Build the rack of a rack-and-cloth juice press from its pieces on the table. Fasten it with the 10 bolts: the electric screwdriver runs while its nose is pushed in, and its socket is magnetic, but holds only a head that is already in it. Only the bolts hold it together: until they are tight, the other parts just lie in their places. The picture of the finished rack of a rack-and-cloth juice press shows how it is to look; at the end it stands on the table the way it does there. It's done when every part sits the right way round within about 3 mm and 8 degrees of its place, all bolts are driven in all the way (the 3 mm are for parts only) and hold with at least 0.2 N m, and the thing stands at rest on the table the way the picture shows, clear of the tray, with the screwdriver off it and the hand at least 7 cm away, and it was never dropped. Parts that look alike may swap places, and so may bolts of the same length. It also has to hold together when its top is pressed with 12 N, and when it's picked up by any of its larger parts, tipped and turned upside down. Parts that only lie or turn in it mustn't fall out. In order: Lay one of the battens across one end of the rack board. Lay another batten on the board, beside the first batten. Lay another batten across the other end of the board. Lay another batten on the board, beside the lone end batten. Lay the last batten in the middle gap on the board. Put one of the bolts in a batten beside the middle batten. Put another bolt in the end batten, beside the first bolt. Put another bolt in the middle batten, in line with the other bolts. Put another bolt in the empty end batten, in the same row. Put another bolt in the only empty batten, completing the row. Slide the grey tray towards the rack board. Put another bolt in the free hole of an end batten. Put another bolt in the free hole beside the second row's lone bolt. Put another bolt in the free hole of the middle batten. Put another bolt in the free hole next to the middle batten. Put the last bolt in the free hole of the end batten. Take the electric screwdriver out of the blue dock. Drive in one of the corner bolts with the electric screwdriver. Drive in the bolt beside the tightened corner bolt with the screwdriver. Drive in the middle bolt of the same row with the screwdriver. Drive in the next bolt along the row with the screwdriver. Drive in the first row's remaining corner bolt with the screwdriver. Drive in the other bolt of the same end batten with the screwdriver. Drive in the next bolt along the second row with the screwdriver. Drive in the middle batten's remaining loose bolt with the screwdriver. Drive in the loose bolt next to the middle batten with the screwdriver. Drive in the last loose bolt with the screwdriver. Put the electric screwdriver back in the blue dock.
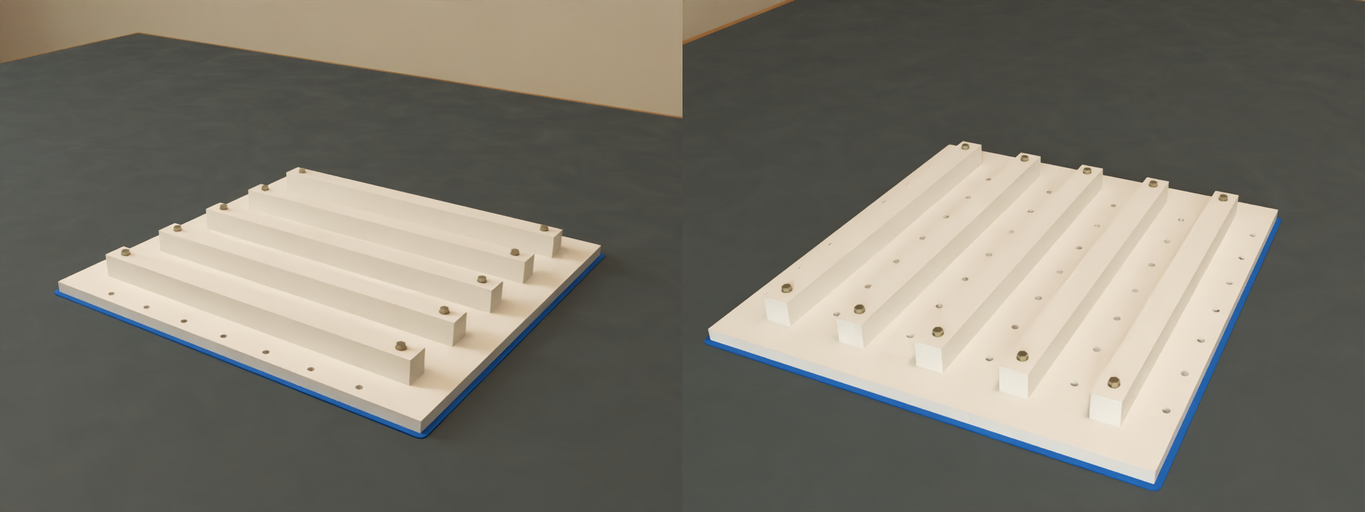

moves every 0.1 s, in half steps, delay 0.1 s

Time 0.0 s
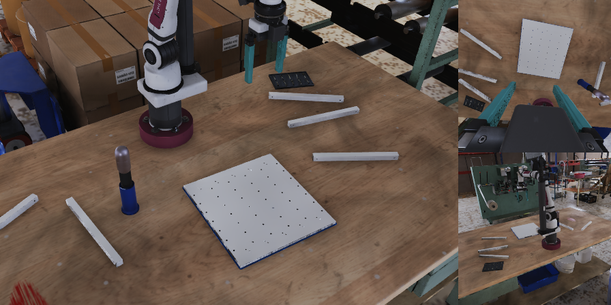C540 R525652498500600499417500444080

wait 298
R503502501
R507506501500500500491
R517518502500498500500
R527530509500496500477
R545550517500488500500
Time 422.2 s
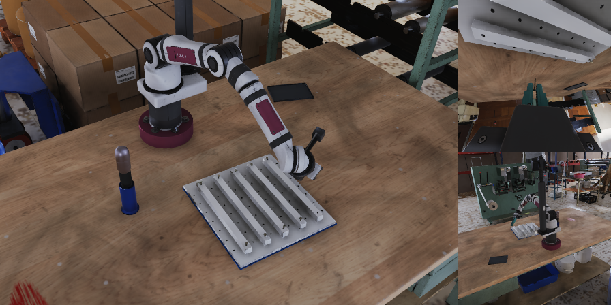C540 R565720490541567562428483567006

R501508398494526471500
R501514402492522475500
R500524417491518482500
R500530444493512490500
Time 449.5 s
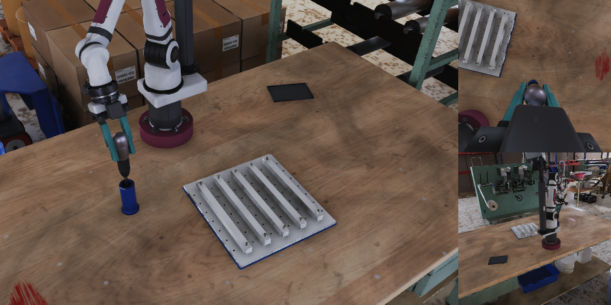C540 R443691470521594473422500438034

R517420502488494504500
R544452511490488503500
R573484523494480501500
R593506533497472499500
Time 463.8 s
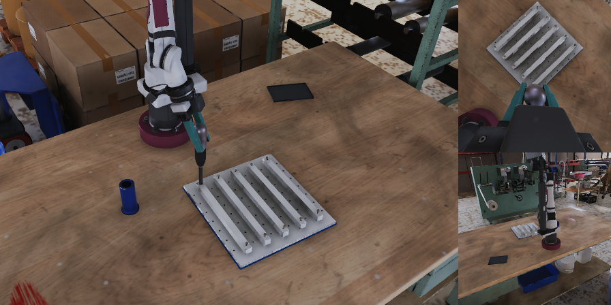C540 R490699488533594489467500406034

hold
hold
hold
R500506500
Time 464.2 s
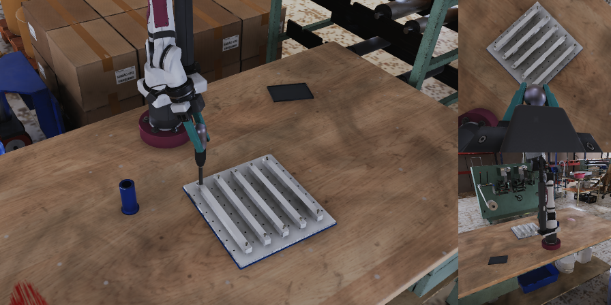C540 R490699488533594489467501406034

hold
hold
R501506502
hold
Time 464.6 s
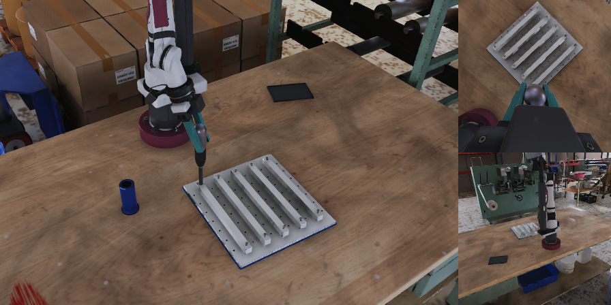C540 R490699488533594489467501406034

R500506500
hold
R500506500
hold
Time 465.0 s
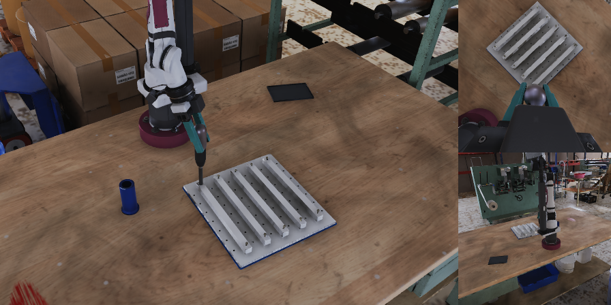C540 R490699488533594489467501406034

hold
R500506500
hold
hold
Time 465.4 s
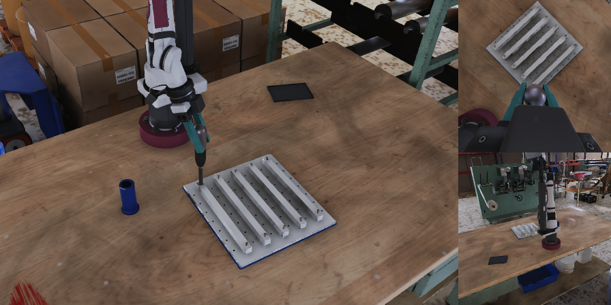C540 R490699488533594489467500406034

hold
R500506500
hold
hold
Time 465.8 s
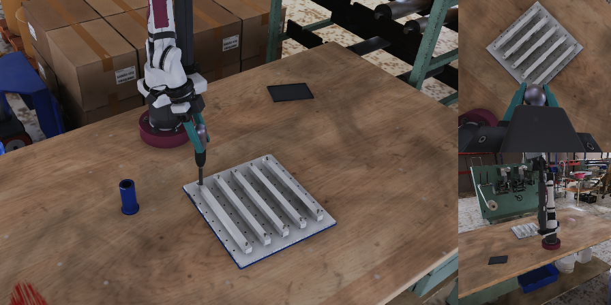C540 R490699488533594489467501406034

R500506500
hold
hold
R501506502
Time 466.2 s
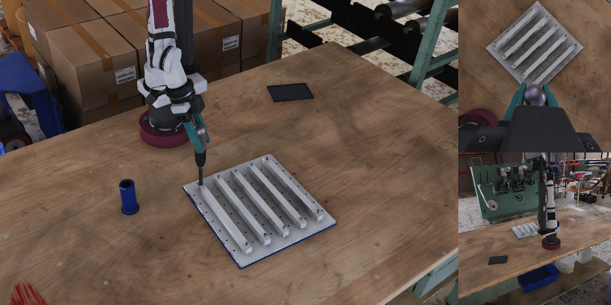C540 R490699488533594489467501406034

hold
R500506500
R500506500
hold
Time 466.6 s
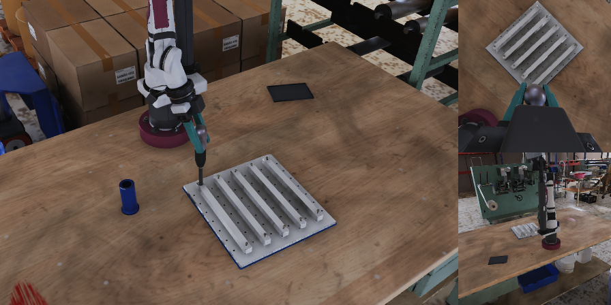C540 R490699488533594489467500406034

hold
hold
R500506500
hold
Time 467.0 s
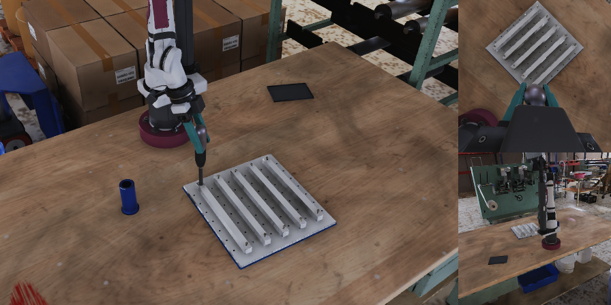C540 R490699488533594489467501406034

R500508500
hold
hold
hold
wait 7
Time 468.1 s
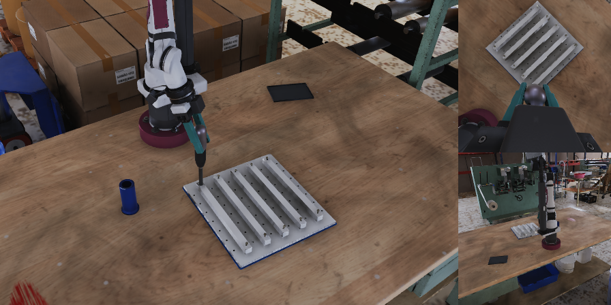C540 R490699488533594489467501406034

hold
hold
hold
hold
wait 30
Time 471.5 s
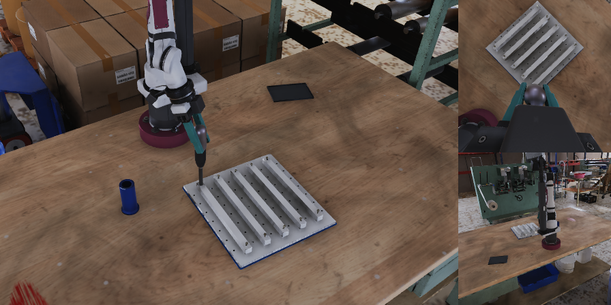C540 R490699488533594489467501406034

hold
hold
hold
hold
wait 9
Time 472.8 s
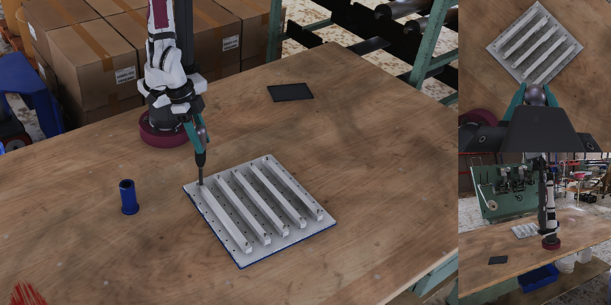C540 R490699488533594489467501406034

hold
hold
hold
hold
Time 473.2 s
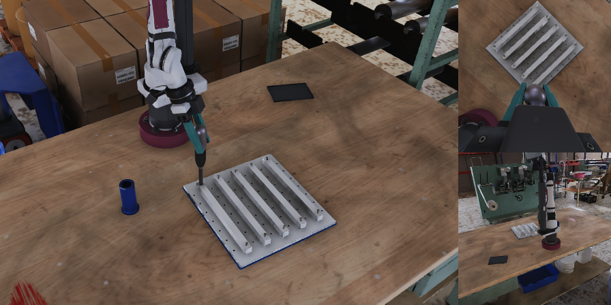C540 R490699488533594489467501406034

hold
hold
hold
hold
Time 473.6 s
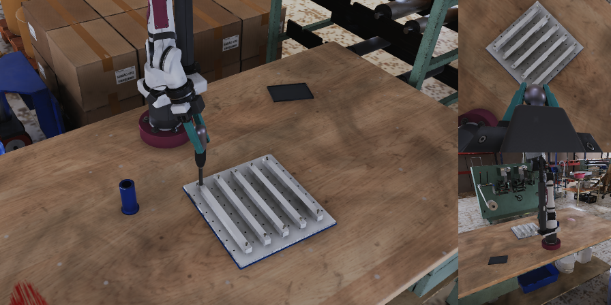C540 R490699488533594489467501406034

hold
hold
hold
hold
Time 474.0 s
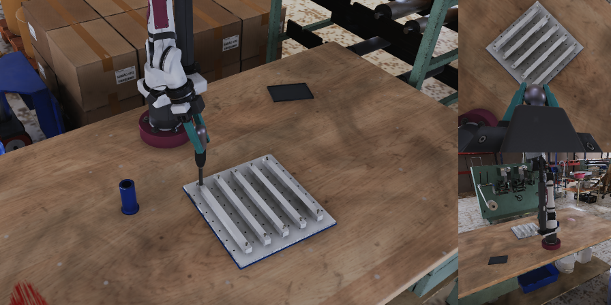C540 R490699488533594489467501406034

hold
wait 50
R500504500
R500498500
R500486500
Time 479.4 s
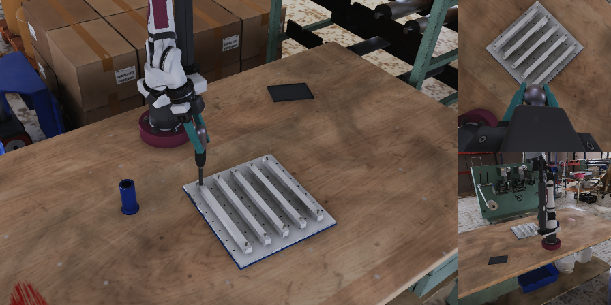C540 R490699488533594489467501406034

R504476503
R513462507
R525456514
R544470524
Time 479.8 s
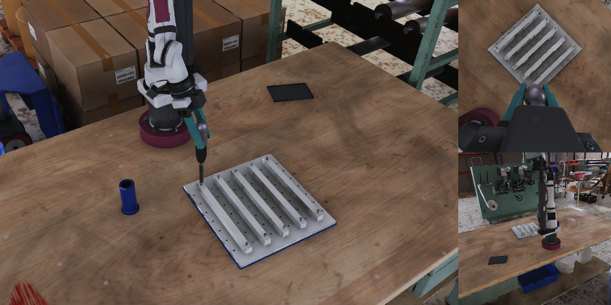C540 R491695488533594489467500406034

R554488531
R545498526
R530500518
R516500510
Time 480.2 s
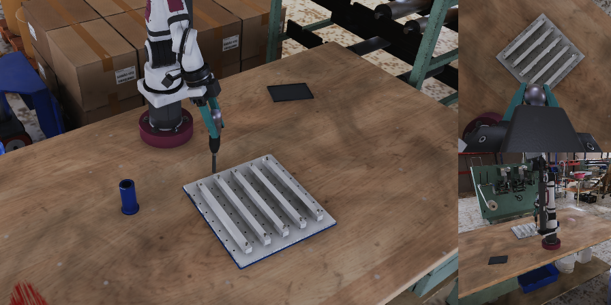C540 R500691493532594488467500406034

R507500505
hold
hold
hold
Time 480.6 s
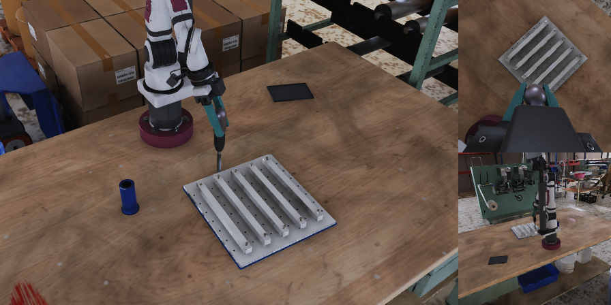C540 R503692495533594489467500406034

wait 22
R500500500
R500504500
R500510500
R500514500
R500514500
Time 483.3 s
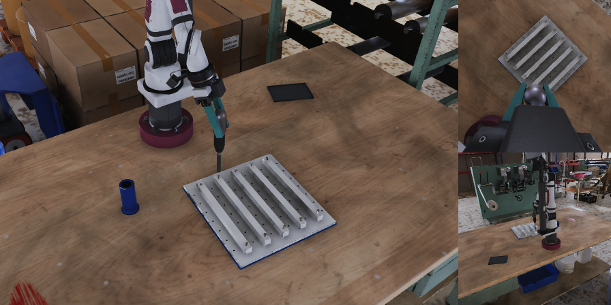C540 R503692495533594489467500406034

R500512500
R498508501
R498506501
R500504500
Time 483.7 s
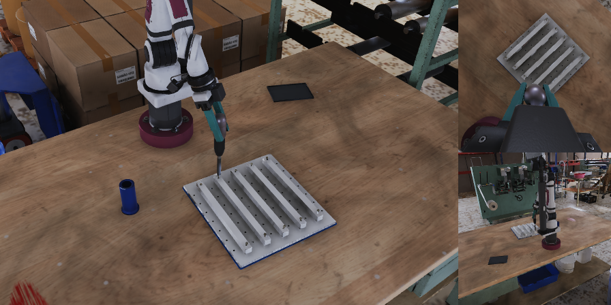C540 R503696495533594489467500406034

hold
R500500500
hold
hold
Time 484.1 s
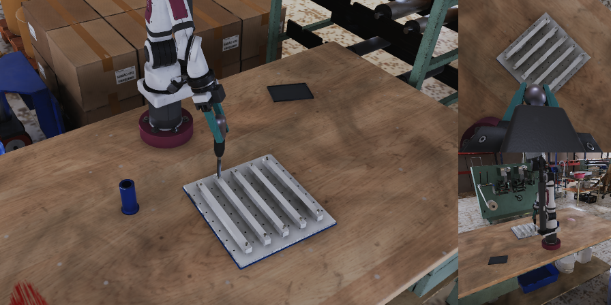C540 R503696495533594489467500406034

hold
hold
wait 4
R499498498
R499500498
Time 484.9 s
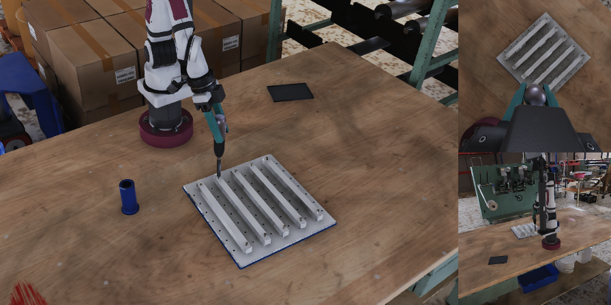C540 R503697495533594489467500406034

R497504499
R498506501
R500508500
R500508500
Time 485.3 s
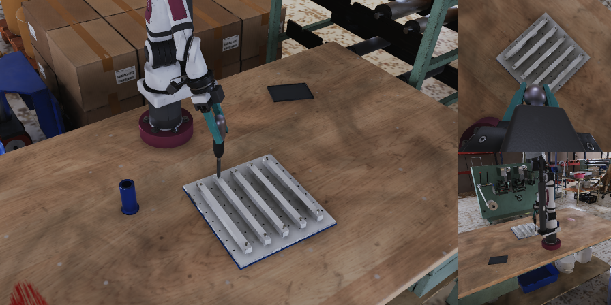C540 R502697494533594489467500406034

R500508500
R498510501
R498510501
hold
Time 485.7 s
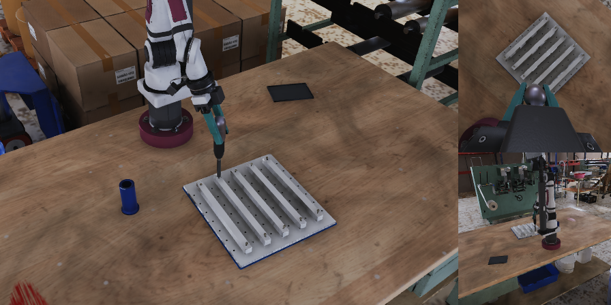C540 R502698494534593488467500406034

hold
R501510502
hold
hold
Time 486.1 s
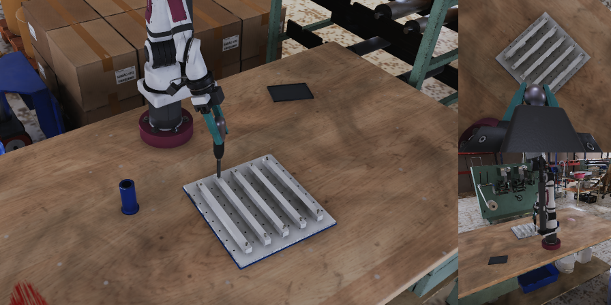C540 R502698494534593488467500406034

hold
hold
hold
hold
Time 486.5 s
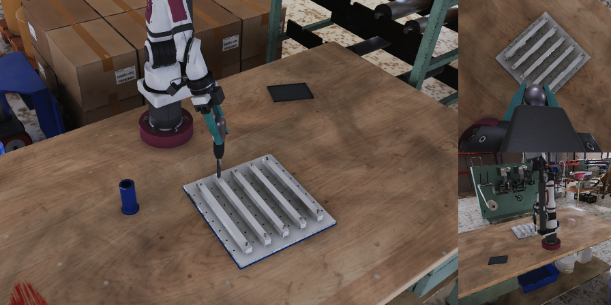C540 R502698494533594488467500406034

hold
hold
hold
hold
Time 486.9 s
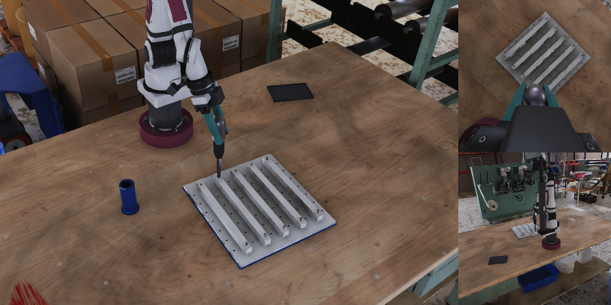C540 R502698494533594488467500406034

hold
hold
hold
hold
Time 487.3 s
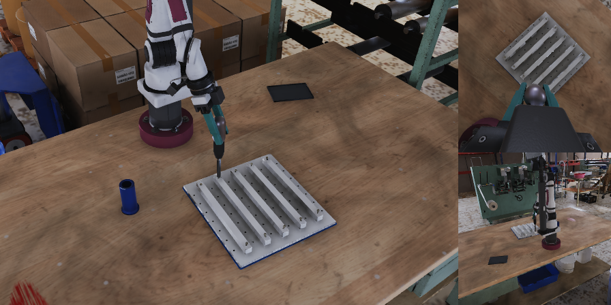C540 R502698494533594488467500406034

hold
hold
R498508501
R500502500
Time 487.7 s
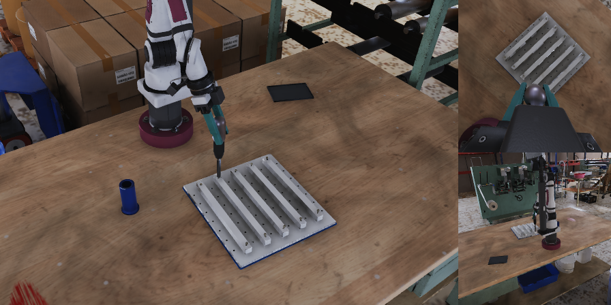C540 R502698494533594488467500406034

R500496500
R501494502
R501494502
hold
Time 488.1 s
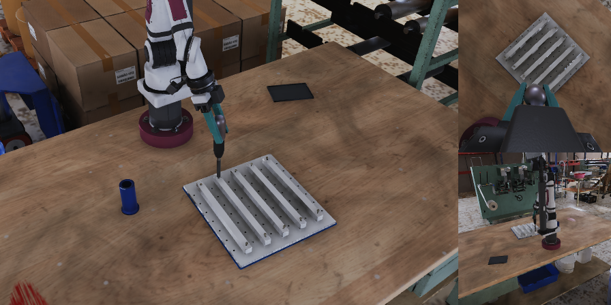C540 R502697494533594489467500406034

R500498500
R500504500
R498506501
R498508501
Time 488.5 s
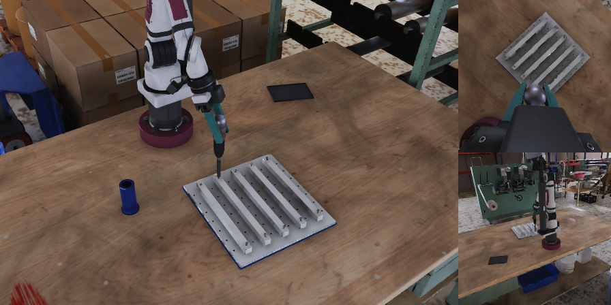C540 R503697494533594489467500406034

R500508500
R500508500
R500508500
R498510501
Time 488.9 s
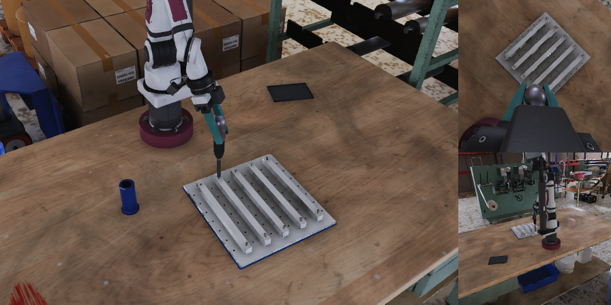C540 R503697494533594489467500406034

hold
hold
hold
hold
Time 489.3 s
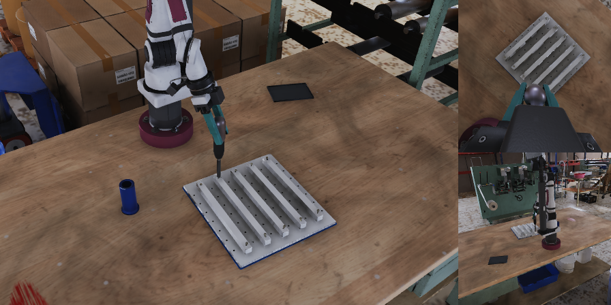C540 R502698494533594488467500406034

hold
R501510502
hold
hold
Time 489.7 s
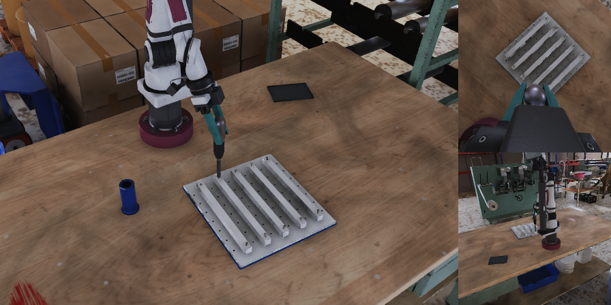C540 R502698494533594488467500406034

hold
hold
hold
hold
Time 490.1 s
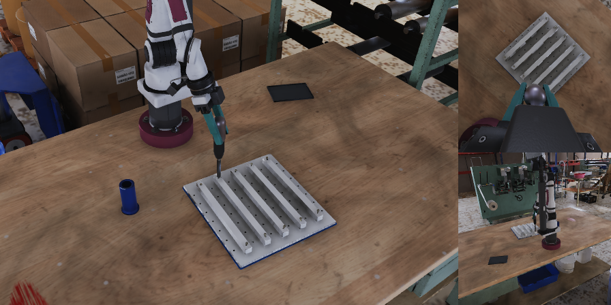C540 R502698494533594488467500406034

hold
hold
hold
hold
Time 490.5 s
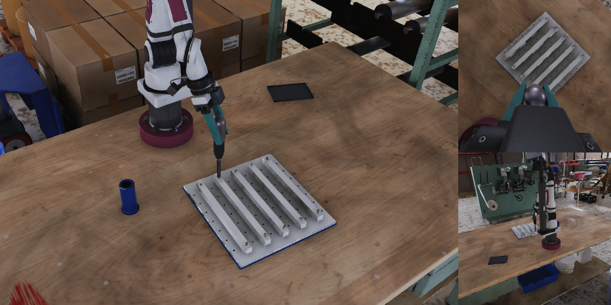C540 R502698494533594488467500406034

hold
hold
hold
R498508501
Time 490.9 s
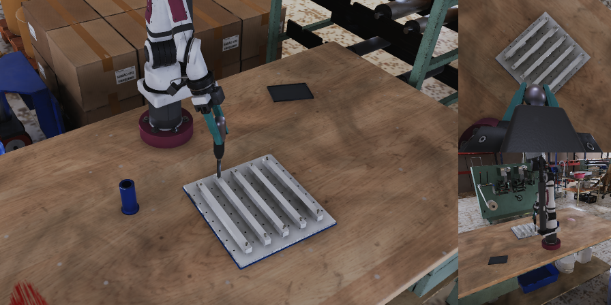C540 R503698494533594488467500406034

R499502503
R501498502
R501494502
R500494500
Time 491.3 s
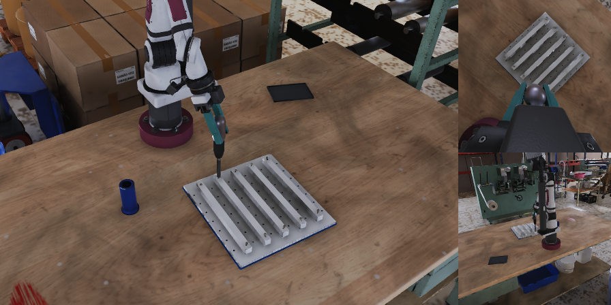C540 R502697494533594488467500406034

hold
R500498500
R500502500
R500504500
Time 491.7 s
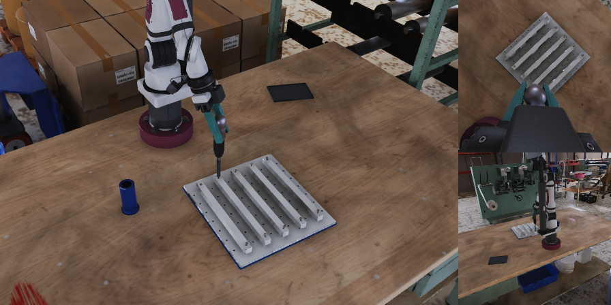C540 R502697494533594489467500406034

R500506500
R500508500
R500508500
R500508500
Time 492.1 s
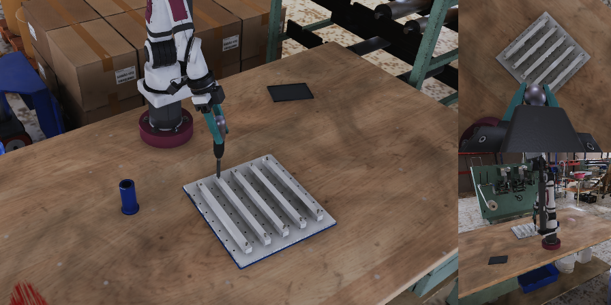C540 R502697494533594489467500406034

R500508500
R500508500
hold
hold
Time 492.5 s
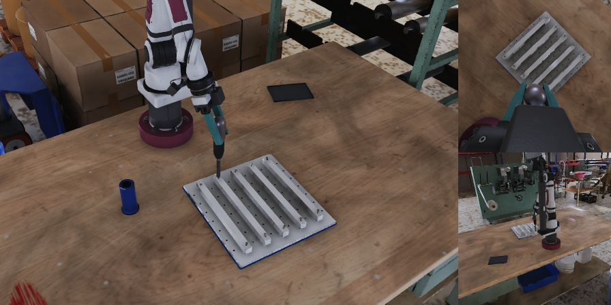C540 R502698494533594489467500406034

hold
hold
R500506500
hold
